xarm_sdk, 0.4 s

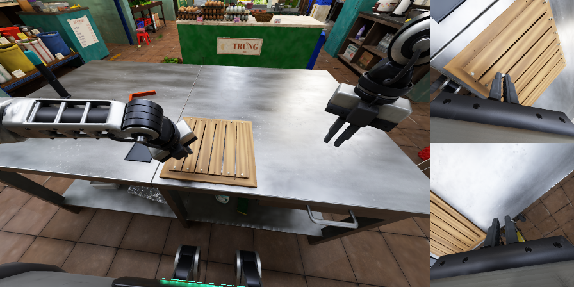R 391 -270 930, 0 0 -100, -54 -84 0, 12. L 396 116 834, 38 -17 -91, 51 -78 36, 6. Base. Head 4 48. Camera 118 6 1196, 66 5 -75, 8 -100 0
right.set_servo_cartesian([390.6, -269.7, 930.1, -179.9, 0.1, -32.5])
right.set_gripper_position(95)
left.set_servo_cartesian([396.3, 116.2, 834.3, 158.6, -12.3, 37.6])
left.set_gripper_position(48)
base.move(0.0, 0.0, 0.0)
head.move(4.4, 48.4)

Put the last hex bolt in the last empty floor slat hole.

right.set_servo_cartesian([390.8, -269.8, 930.2, -179.8, 0.1, -32.5])
left.set_servo_cartesian([357.5, 41.1, 837.6, 172.9, -31.5, 19.7])
left.set_gripper_position(30)
base.move(0.0, 0.1, 0.0)
head.move(4.3, 48.3)
